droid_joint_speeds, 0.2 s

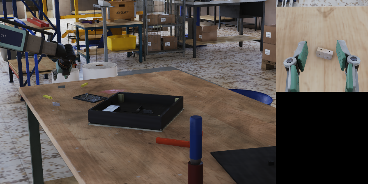R joints -29 71 78 72 52 -58 93, 546 448 63, -3 75 -66, 100 4 0, 49. Torso joints 685. Base. Camera 32 -1948 583, 36 90 -25, 93 -38 -2

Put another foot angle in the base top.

[-0.07, -0.10, -0.037, -0.037, 0.19, 0.58, 0.28, 0.49, 0.000, 0.000, 0.000, 0.00]
